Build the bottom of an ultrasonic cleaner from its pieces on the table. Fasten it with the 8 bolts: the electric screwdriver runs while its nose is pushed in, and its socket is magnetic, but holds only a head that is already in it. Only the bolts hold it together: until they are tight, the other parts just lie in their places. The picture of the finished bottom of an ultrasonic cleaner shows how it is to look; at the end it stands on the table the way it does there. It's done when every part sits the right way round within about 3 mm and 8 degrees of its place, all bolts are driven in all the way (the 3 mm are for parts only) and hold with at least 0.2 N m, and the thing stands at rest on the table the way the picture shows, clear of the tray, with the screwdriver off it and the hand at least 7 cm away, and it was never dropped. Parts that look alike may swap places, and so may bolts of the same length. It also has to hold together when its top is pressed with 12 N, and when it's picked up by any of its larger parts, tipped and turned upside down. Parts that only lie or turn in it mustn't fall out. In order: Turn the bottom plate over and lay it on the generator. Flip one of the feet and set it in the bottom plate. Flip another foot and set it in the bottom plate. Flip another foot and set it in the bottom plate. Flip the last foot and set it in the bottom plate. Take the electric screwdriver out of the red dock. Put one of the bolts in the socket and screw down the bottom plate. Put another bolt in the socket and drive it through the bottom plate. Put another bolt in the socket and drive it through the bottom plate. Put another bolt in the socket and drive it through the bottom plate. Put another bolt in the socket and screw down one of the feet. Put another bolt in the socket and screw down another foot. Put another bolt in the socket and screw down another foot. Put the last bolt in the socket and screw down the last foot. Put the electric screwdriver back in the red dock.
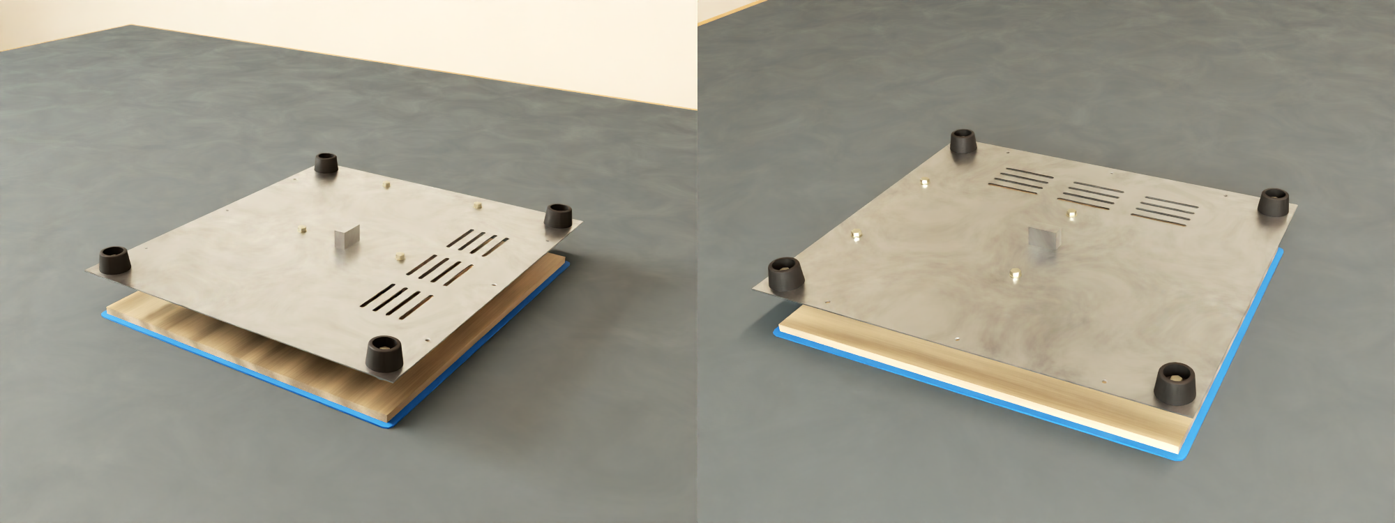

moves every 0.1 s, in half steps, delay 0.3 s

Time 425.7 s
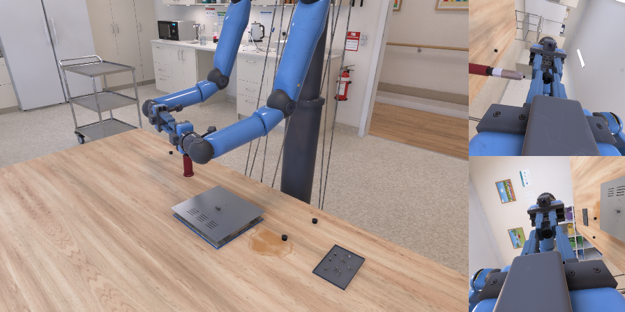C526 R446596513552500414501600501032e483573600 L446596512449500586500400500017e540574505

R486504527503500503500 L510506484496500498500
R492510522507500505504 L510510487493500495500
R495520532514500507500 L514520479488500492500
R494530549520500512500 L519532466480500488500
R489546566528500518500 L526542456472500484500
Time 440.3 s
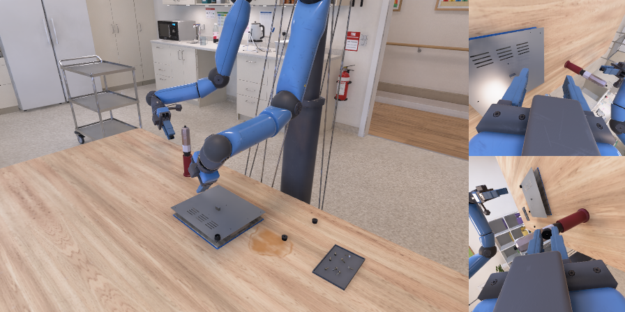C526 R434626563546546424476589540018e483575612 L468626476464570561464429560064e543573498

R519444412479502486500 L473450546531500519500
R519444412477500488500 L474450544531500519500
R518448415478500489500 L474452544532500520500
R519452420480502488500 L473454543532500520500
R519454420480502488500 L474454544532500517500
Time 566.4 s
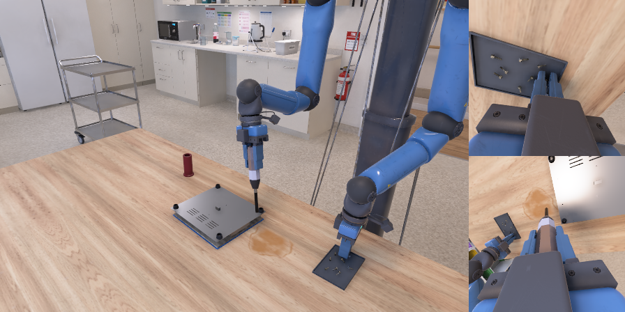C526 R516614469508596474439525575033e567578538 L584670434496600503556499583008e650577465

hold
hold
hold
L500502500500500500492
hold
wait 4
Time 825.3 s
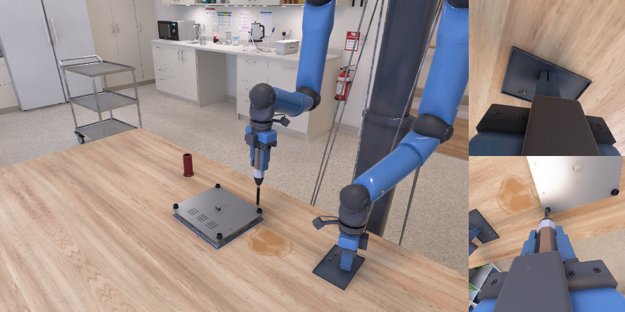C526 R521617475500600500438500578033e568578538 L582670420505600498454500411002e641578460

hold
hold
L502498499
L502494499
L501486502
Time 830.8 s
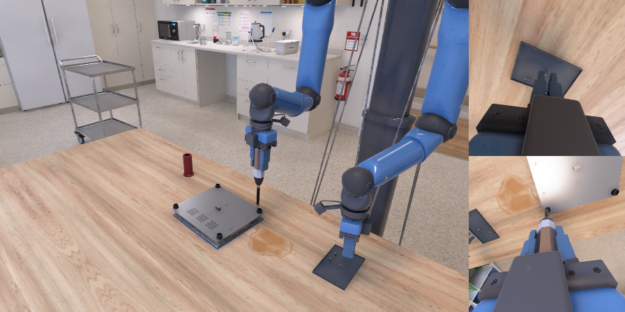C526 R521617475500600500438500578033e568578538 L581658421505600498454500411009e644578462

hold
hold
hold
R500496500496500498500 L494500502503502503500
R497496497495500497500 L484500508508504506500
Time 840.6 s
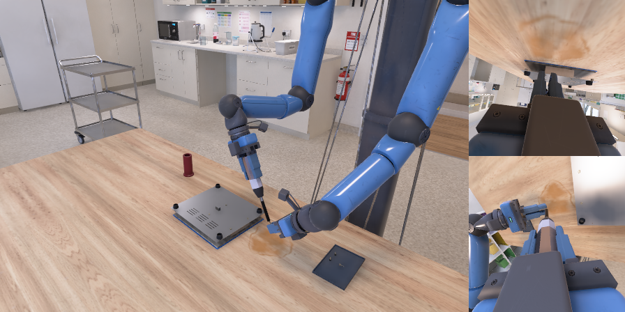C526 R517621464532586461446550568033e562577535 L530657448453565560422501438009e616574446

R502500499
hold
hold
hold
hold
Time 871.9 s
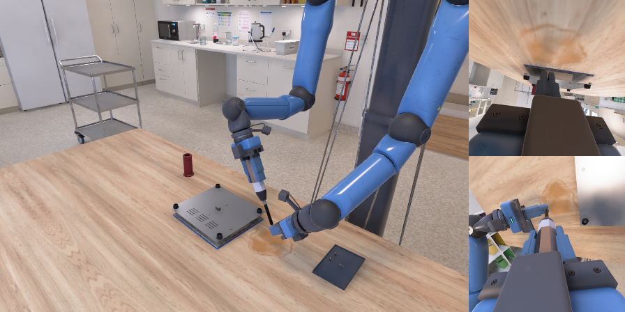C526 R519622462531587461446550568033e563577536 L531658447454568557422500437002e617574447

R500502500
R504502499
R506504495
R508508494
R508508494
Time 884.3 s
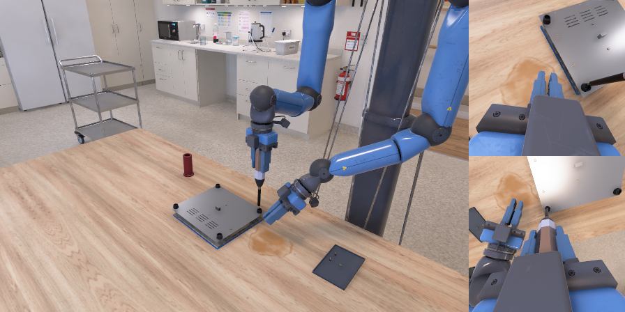C526 R522619477500600499437501578033e569578539 L526654455430571489484500599009e640578459

hold
hold
hold
hold
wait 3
R504498505
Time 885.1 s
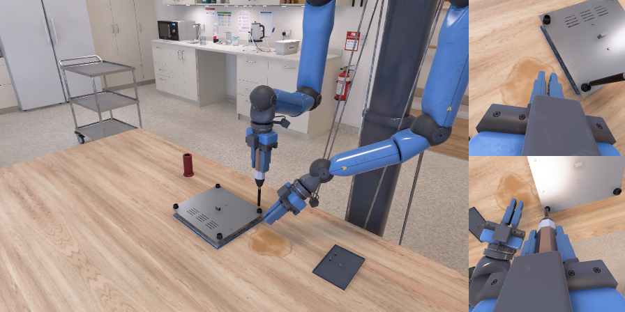C526 R522619477500600499437501578033e569578539 L526654455430571489484500599009e640578459

R506498508
R506500508
R504504505
R501508502
R500508500
R499506498
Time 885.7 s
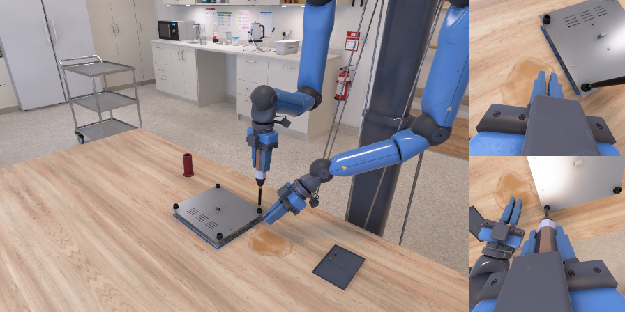C526 R523620478500600499437501578033e570578541 L526654455430571489484500599009e640578459

R499506498
R498504501
R500504503
R501502502
R501502502
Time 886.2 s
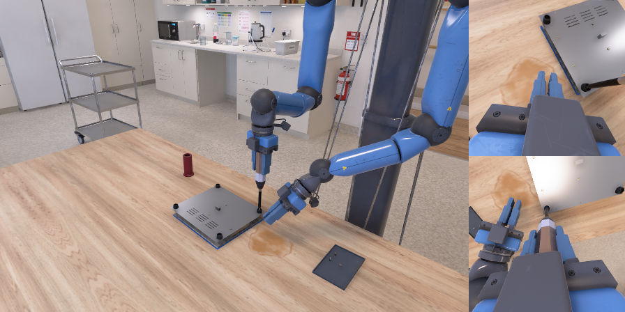C526 R522623478500600500437501578033e570578541 L526654455430571489484500599009e640578459

hold
hold
hold
L500498500
hold
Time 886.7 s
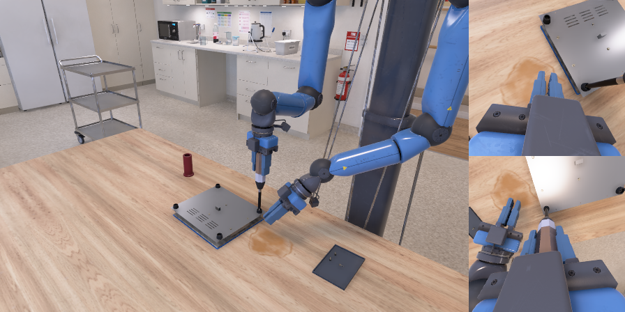C526 R523623478500600499437501578033e570578541 L527654455430571489484500599009e640578459

hold
hold
hold
hold
hold
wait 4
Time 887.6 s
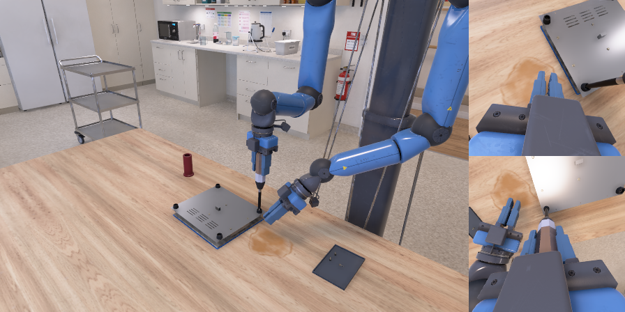C526 R522623478500600499437501578033e570578541 L526654455430571489484500599009e640578459

hold
hold
hold
hold
hold
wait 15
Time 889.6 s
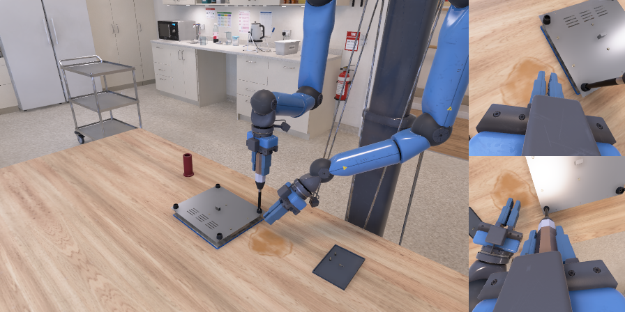C526 R523623478500600499437501578033e570578541 L526654455430571489484500599009e640578459

hold
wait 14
R500500500
R500496500
R500492500
R502492499
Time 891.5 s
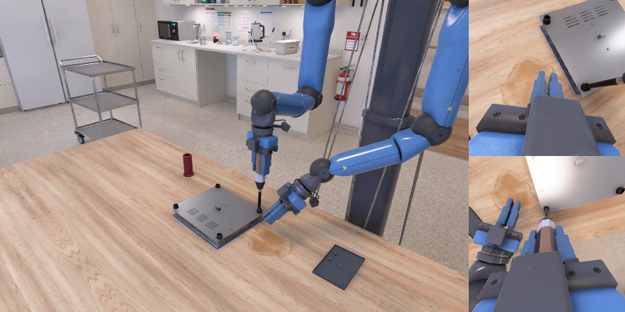C526 R523623478500600499437501578033e570578541 L526654455430571489484500599009e640578459

hold
R503498500
hold
hold
R500500500
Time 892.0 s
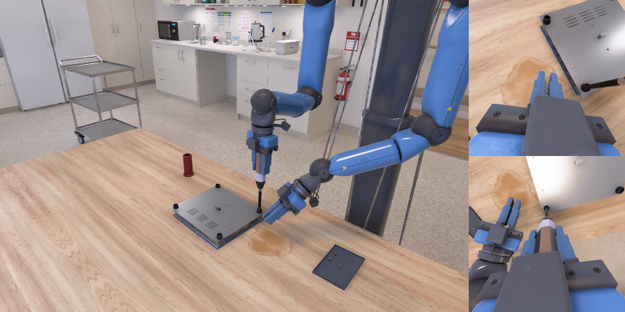C526 R523622478500600500437500578033e570578541 L526654455430571489484500599009e640578459

R500502500
R500502500
hold
hold
hold
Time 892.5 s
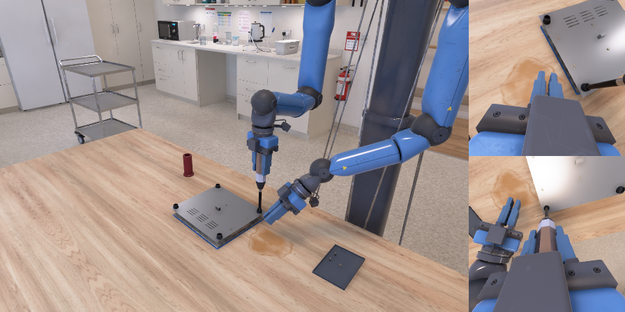C526 R523623478500600499437501578033e570578541 L526654455430571489484500599009e640578459

hold
hold
hold
hold
hold
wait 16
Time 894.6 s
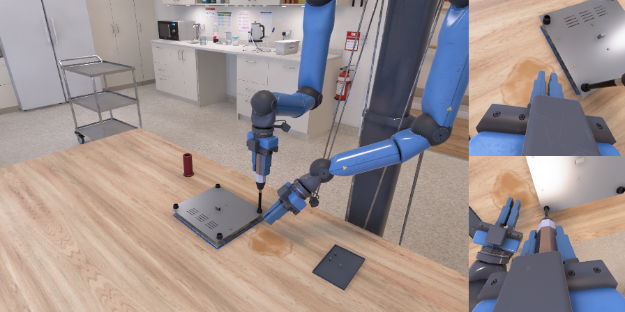C526 R523623478500600499437501578033e570578541 L526654455430571489484500599009e640578459

hold
hold
hold
hold
hold
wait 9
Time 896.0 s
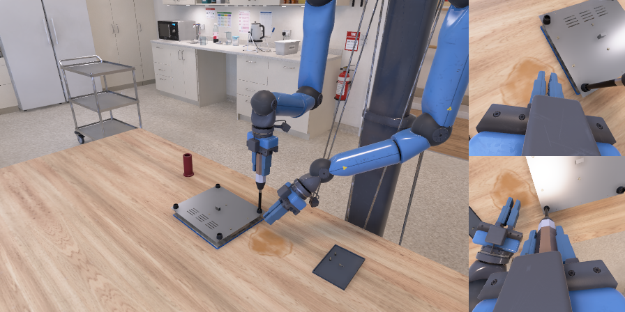C526 R523623478500600499437501578033e570578541 L526654455430571489484500599009e640578459

hold
hold
hold
hold
hold
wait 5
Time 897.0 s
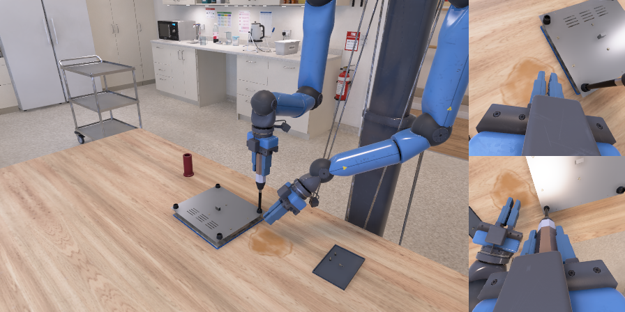C526 R523623478500600499437501578033e570578541 L526654455430571489484500599009e640578459

R503498500
R504498499
hold
R502496499
R504496499
hold
R504498502
hold
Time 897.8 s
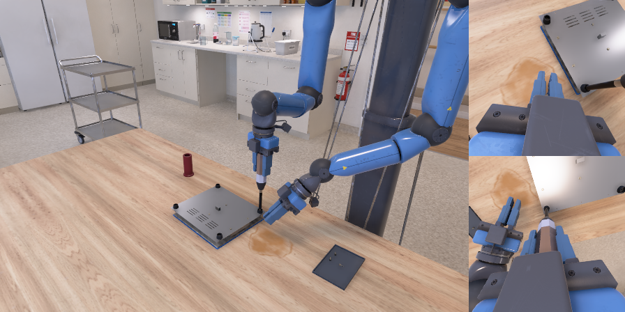C526 R523623478500600499437501578033e571578541 L526654455430571489484500599009e640578459

hold
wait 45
R501500502
R500502503
hold
R501498502
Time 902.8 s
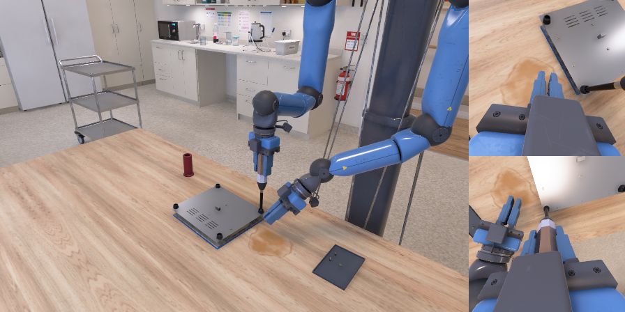C526 R524623478500600499437501578033e571578542 L526654455430571489484500599009e640578459

R501498502
hold
hold
hold
hold
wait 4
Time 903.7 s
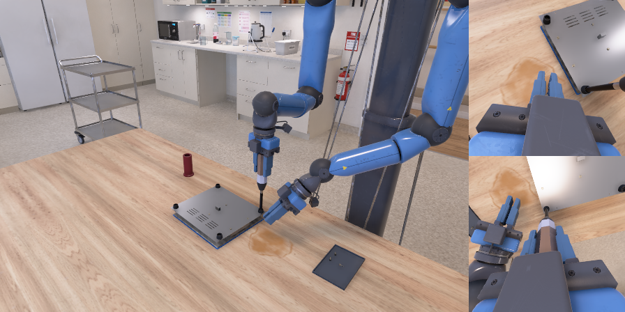C526 R524624478500600499437501578033e571578542 L526654455430571489484500599009e640578459

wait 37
R500498500
R502500499
R500502500
R500504500
R501506502
R500508503
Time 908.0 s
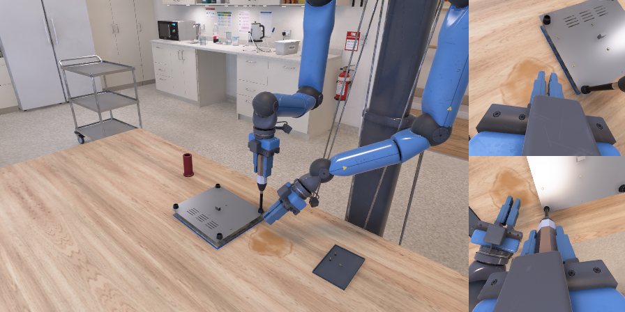C526 R524625478500600499437500578033e571578542 L526654455430571489484500599009e640578459

L500500500
R501506502
hold
R504504502
hold
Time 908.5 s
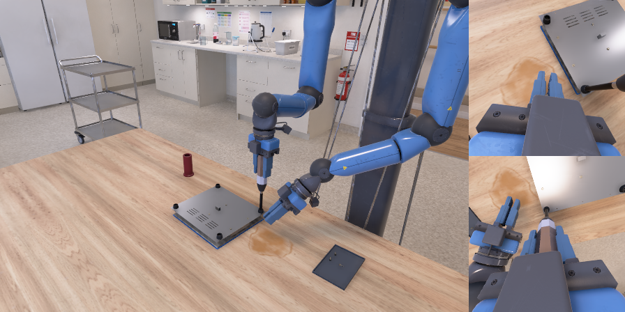C526 R524625478500600499437501578033e571578542 L527654455430571489484500599009e640578459

R501504502
hold
hold
R500506503
R498506501
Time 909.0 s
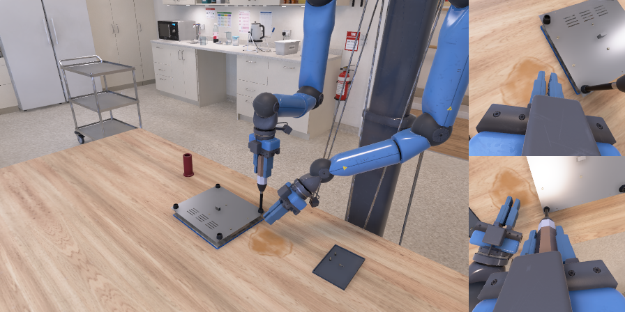C526 R524625478500600499437500578033e571578542 L527654455430571489484500599009e640578459

hold
hold
hold
hold
R503504500
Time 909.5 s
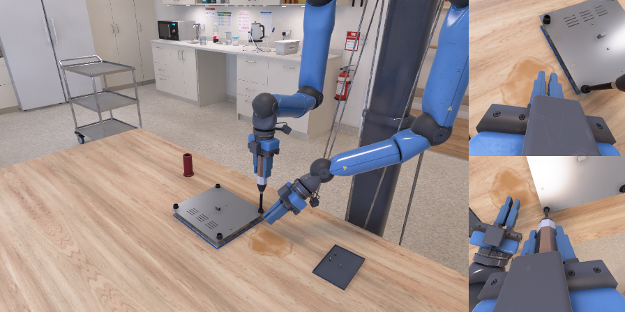C526 R524625478500600499437501578033e571578542 L527654455430571489484500599009e640578459

hold
hold
R501504502
hold
hold
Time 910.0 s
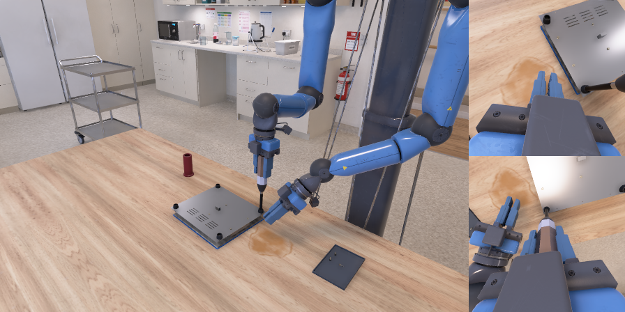C526 R524625478500600499437500578033e571578542 L527654455430571489484500599009e640578459

hold
R501504502
hold
hold
hold
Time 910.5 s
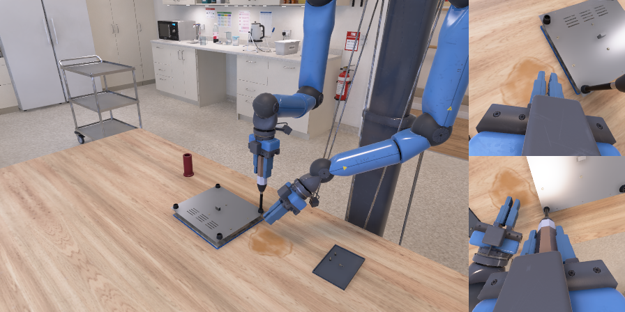C526 R524625478500600499437500578033e571578542 L527654455430571489484500599009e640578459

hold
hold
hold
hold
hold
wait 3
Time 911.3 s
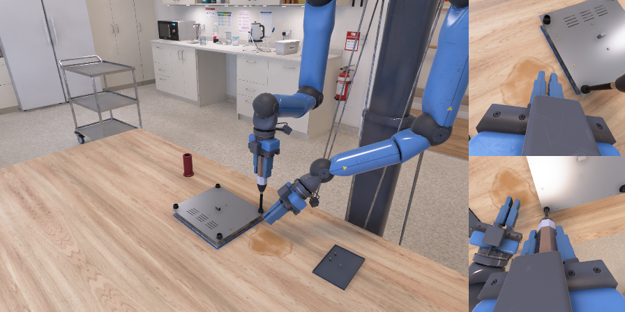C526 R524625478500600499437500578033e571578542 L527654455430571489484500599009e640578459

hold
hold
hold
hold
hold
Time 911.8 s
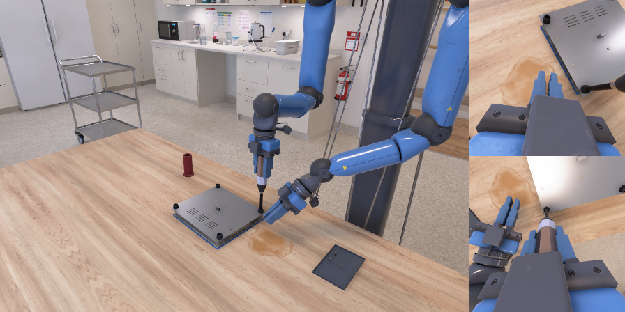C526 R524625478500600499437500578033e571578542 L527654455430571489484500599009e640578459

hold
hold
hold
hold
hold
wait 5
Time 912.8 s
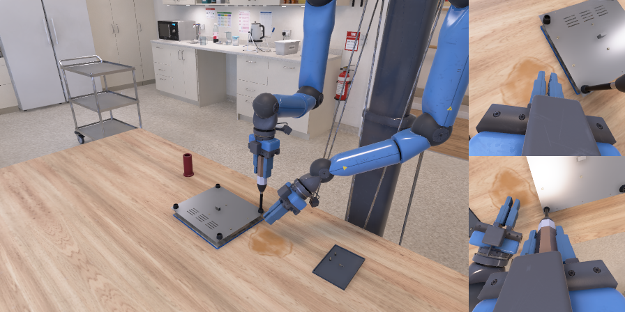C526 R524625478500600499437500578033e571578542 L527654455430571489484500599009e640578459

hold
hold
hold
hold
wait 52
R501506502
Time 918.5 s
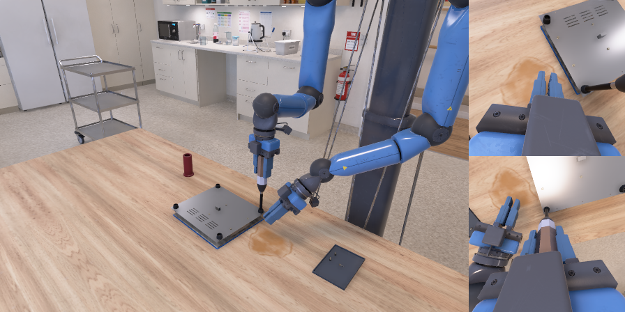C526 R524625478500600499437500578033e571578542 L527654455430571489484500599009e640578459

hold
R503506503
hold
R501506504
hold
hold
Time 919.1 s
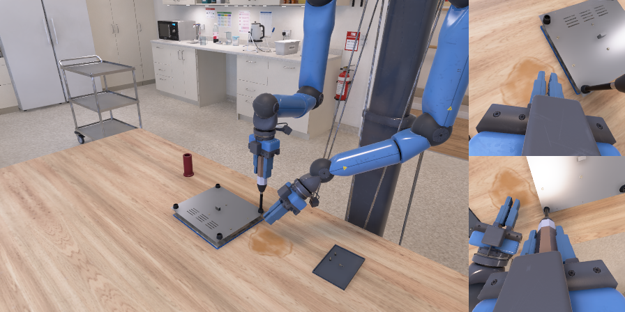C526 R524626478500600499437501578033e571578543 L527654455430571489484500599009e640578459

hold
hold
hold
hold
hold
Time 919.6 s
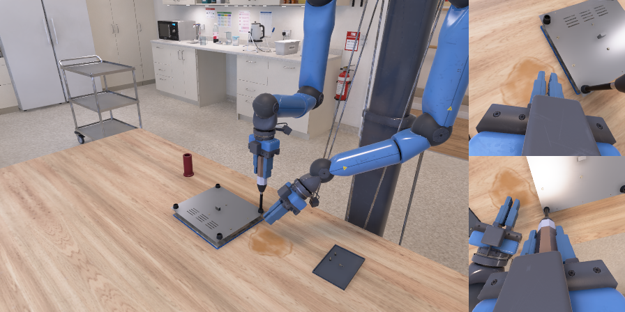C526 R524626478500600499437501578033e572578543 L527654455430571489484500599009e640578459

hold
hold
R501506502
hold
hold
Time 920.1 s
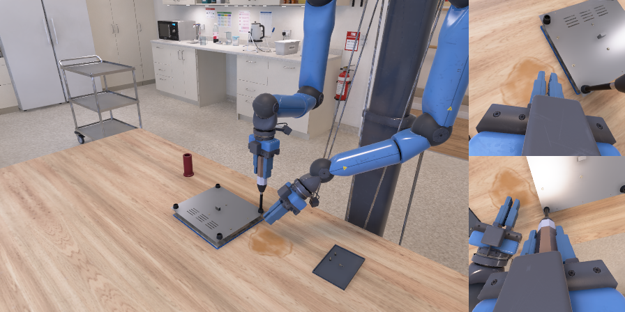C526 R524626478500600499437501578033e572578543 L527654455430571489484500599009e640578459

hold
hold
hold
hold
hold
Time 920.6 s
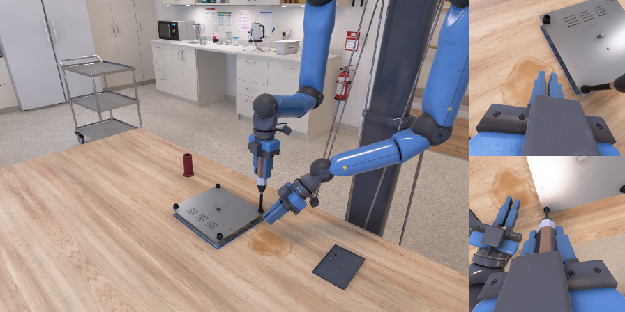C526 R524626478500600499437501578033e571578543 L527654455430571489484500599009e640578459

hold
hold
R501506502
hold
hold
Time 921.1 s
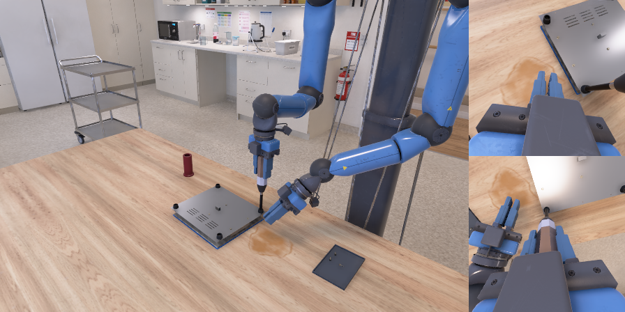C526 R524626478500600499437501578033e571578543 L527654455430571489484500599009e640578459

hold
R500506503
hold
R500506503
hold
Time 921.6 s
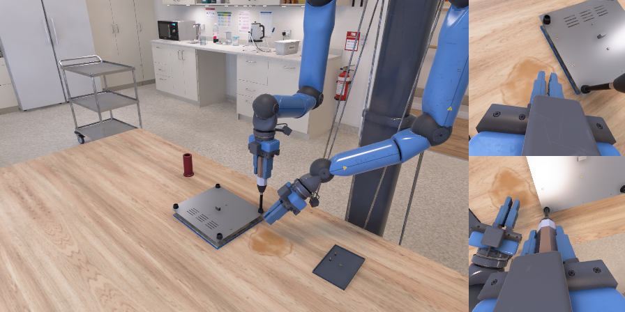C526 R524626478500600499437501578032e571578542 L527654455430571489484500599009e640578459

hold
R501506502
hold
hold
hold
hold
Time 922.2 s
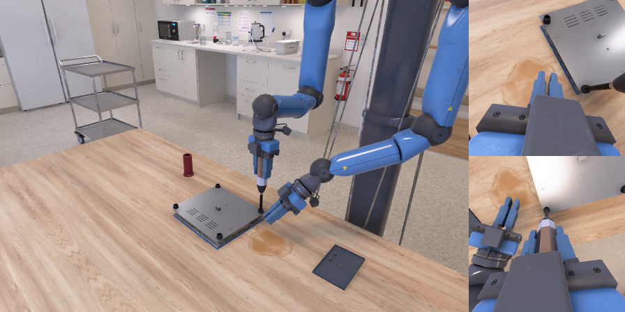C526 R524626478500600499437501578033e571578542 L527654455430571489484500599009e640578459

hold
hold
hold
hold
hold
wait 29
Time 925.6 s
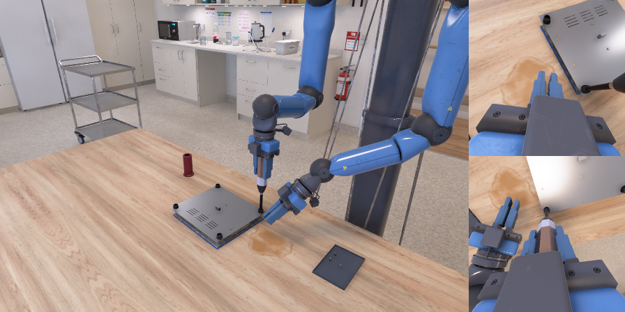C526 R524626478500600499437501578033e571578542 L527654455430571489484500599009e640578459

hold
hold
hold
hold
hold
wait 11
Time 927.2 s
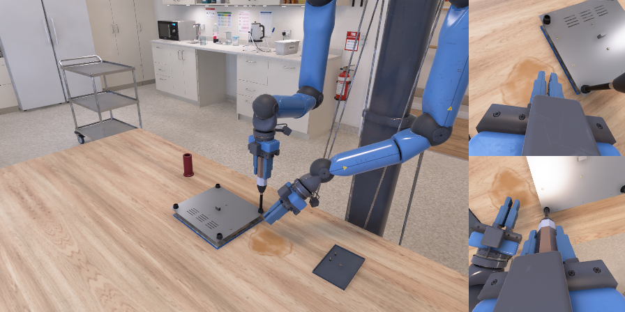C526 R524626478500600499437501578033e571578542 L527654455430571489484500599009e640578459

hold
hold
hold
hold
hold
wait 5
